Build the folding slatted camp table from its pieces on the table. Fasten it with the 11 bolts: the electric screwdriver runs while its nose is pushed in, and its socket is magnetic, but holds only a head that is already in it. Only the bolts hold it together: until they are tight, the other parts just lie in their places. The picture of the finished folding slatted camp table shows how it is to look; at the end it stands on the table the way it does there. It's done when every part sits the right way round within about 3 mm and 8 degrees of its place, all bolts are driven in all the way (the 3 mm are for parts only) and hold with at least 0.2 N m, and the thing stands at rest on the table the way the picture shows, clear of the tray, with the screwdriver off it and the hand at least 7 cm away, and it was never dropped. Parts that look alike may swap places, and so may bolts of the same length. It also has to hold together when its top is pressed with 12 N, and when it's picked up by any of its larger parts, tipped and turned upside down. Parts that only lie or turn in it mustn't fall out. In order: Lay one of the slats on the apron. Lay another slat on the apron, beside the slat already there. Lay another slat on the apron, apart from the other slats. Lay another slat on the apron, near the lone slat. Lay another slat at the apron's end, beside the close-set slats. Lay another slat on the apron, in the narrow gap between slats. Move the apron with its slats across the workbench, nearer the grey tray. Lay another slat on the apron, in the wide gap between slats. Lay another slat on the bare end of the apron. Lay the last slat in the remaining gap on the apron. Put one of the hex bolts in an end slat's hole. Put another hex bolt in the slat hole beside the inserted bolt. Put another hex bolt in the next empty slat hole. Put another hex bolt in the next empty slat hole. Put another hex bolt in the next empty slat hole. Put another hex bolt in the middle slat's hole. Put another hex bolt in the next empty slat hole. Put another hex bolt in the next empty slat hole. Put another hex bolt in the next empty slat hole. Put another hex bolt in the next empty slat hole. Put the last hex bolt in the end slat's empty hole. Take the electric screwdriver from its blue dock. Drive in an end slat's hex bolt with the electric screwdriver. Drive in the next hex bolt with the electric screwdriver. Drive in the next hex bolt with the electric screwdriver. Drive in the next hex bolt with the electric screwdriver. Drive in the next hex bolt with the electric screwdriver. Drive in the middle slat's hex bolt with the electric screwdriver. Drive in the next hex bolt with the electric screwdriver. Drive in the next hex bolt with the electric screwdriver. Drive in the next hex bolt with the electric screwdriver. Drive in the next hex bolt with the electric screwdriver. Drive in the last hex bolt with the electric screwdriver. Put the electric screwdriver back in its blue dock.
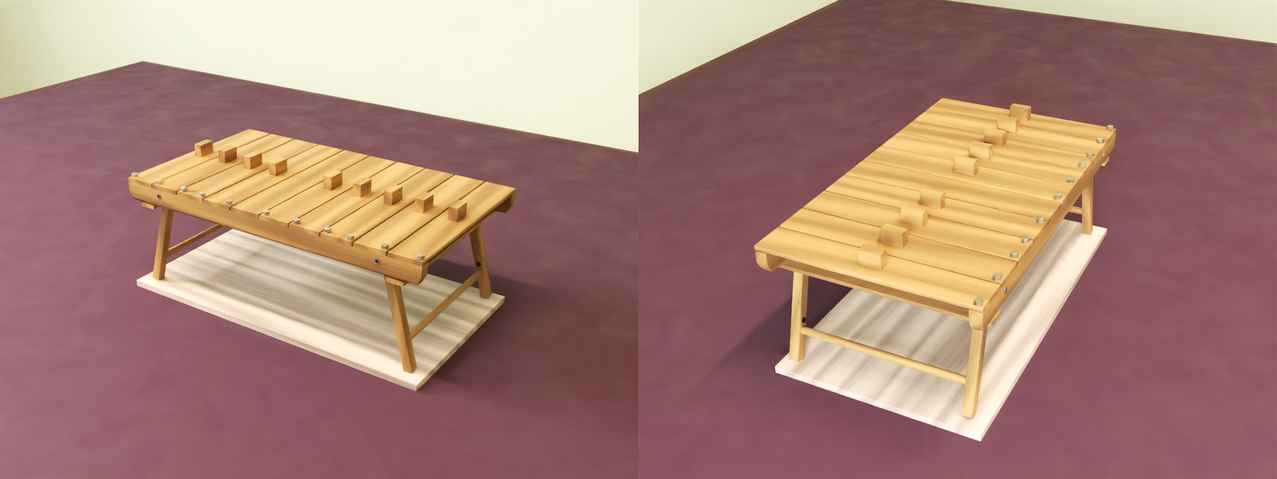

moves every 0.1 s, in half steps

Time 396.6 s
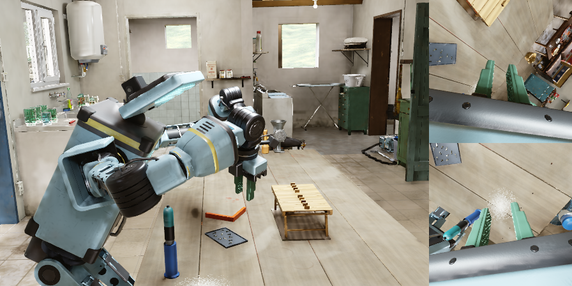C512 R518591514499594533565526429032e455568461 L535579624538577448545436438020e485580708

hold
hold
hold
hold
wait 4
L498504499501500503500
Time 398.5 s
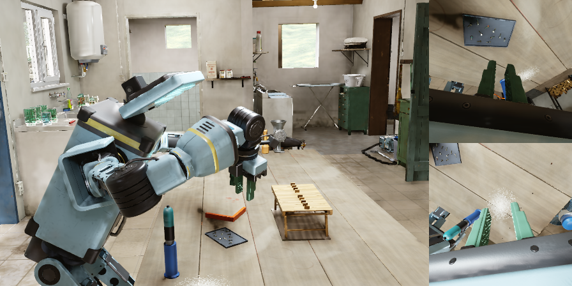C512 R518591514499594533565526429032e455568461 L513620619485590460552473419012e485596704

L451594492508514535507
L451592492508516535500
L449590491506516534500
L451586492505514531497
L456576494506512529500
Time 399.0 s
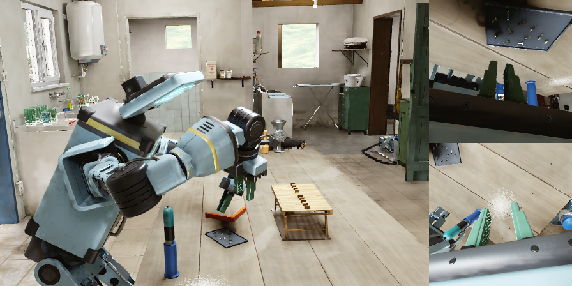C512 R518591514499594533565526429032e455568461 L499645617452582470545494411009e484609698

L464562496504510524500
L476542495501506516500
L487522498502502510500
L496508500
hold
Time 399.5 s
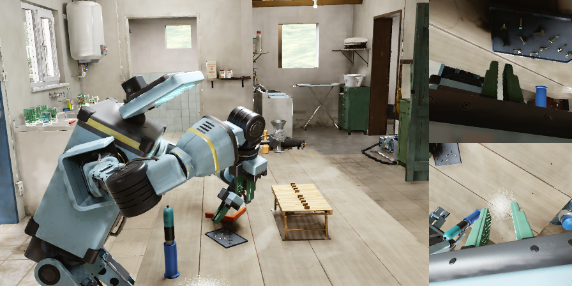C512 R518591514499594533565526429032e455568461 L494652616442577473542500409009e483615694

hold
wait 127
L499506497
L499516497
L496528498500498500500
L496536498
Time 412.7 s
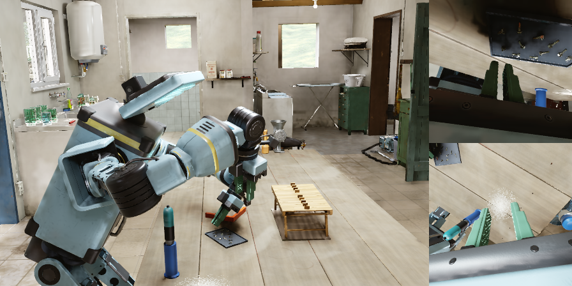C512 R518591514499594533565526429032e455568461 L494656616442577473542500409009e483616694

L498532499500498500500
L498522499
L499516502
L499514502
L500510500
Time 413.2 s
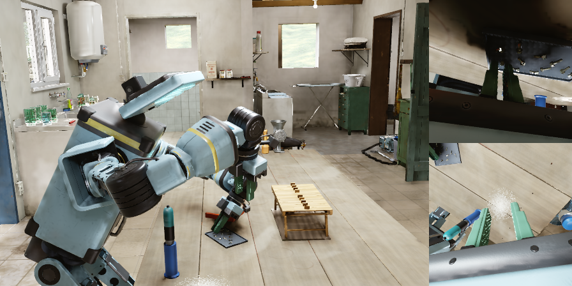C512 R518591514499594533565526429032e455568461 L494662616442577473543500410009e481619694

hold
hold
L502502501500498500491
hold
L500502500
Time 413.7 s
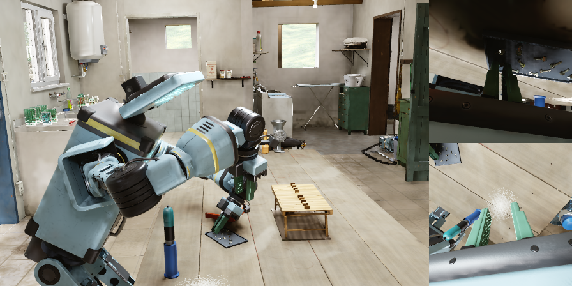C512 R518591514499594533565526429032e455568461 L494662616442577472544500410006e481619694

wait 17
L500496500
L502484501
L506466505500502496500
L514448513501502489500
L526438528501504480500
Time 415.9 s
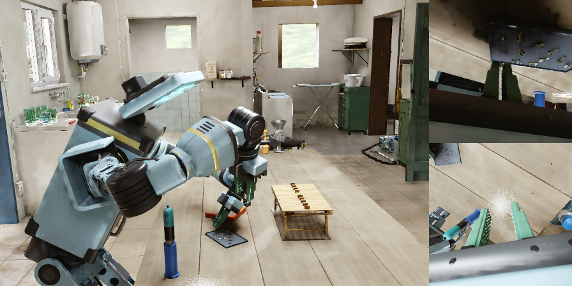C512 R518591514499594533565526429032e455568461 L495655617445579473543499410006e482615696

L544436548501506470500
L554438555505508462500
L557440556506510461500
L557444556506510461500
L560444560506510461500
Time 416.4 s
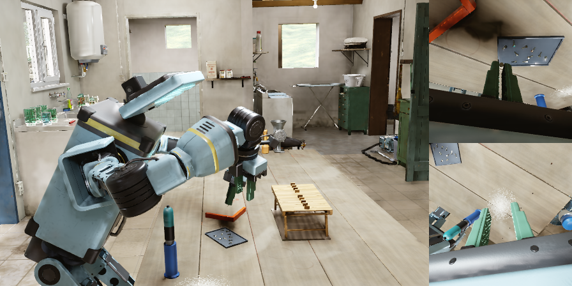C512 R518591514499594533565526429032e455568461 L510639632473594478534488407006e482602706

L564446562507510459500
L567450563509510458500
L572460568511510454500
L573470575513512451500
L574480578515512451500e463478544
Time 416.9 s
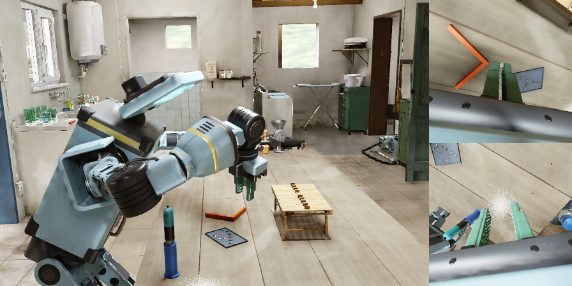C512 R518591514499594533565526429032e455568461 L529626650513598487518485403006e477593716

L574490576515512450500
L575494574517512451500
L574496573519512451500
L564502564516510457500
L546514547511506468500
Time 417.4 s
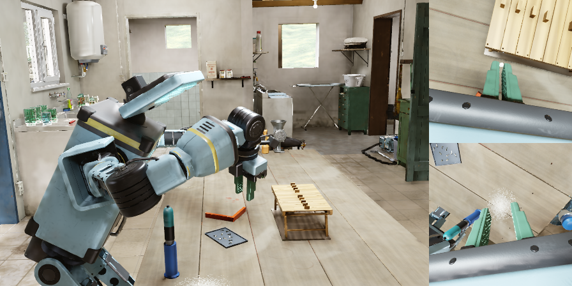C512 R518591514499594533565526429032e455568461 L549624670554584498502496400006e467592725

L528526529507502481500
L515534516505502489500
L506534510
L503528504
L502520501
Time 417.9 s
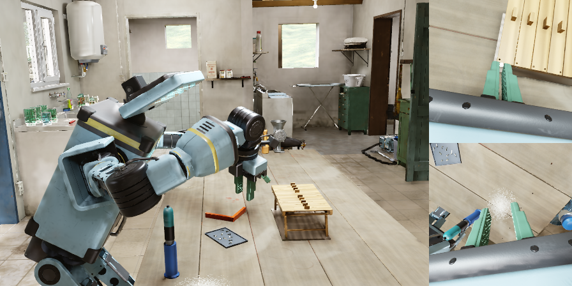C512 R518591514499594533565526429032e455568461 L554632675562578500500500400006e464595727

hold
L500502500501500498500
hold
hold
hold
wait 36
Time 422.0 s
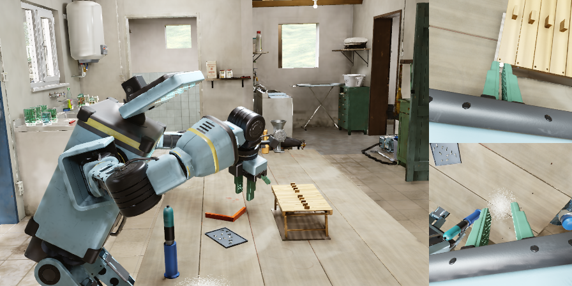C512 R518591514499594533565526429032e455568461 L554633675563578500500501400006e463596727

L504502502
L510502503
L514502502
L514502502
L510504503
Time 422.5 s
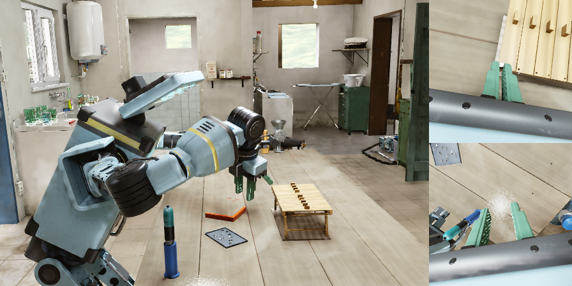C512 R518591514499594533565526429032e455568461 L557634675563578500500501400006e465596726

L504504502
L500504500
L500504500
L500504500
L500504500
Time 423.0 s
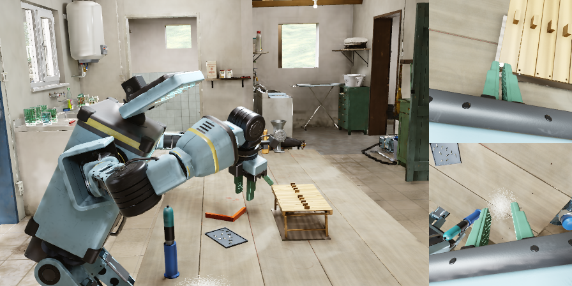C512 R518591514499594533565526429032e455568461 L557635675563578500500501400006e465597726

L500504500
hold
hold
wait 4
L500500500500500500515
L500500500500500500504
